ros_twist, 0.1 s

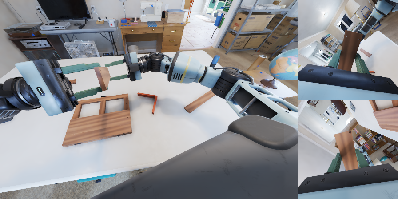R 589 -12 1008, 0 100 0, -50 0 -87, 44. L 433 10 1099, 0 -100 0, -50 0 -86, 44. Base. Head -22 50. Camera 203 -29 1251, 59 -24 -77, -38 -93 0

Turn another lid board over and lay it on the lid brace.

right_twist: {linear: {x: 0.000, y: 0.000, z: 0.000}, angular: {x: 0.00, y: 0.00, z: 0.00}}
right_gripper: {position: 0.034}
left_twist: {linear: {x: 0.000, y: 0.000, z: 0.000}, angular: {x: 0.00, y: 0.00, z: 0.00}}
left_gripper: {position: 0.038}
cmd_vel: {linear: {x: 0.000, y: 0.000}, angular: {z: 0.00}}
head: {pan: 0.00, tilt: 0.00}
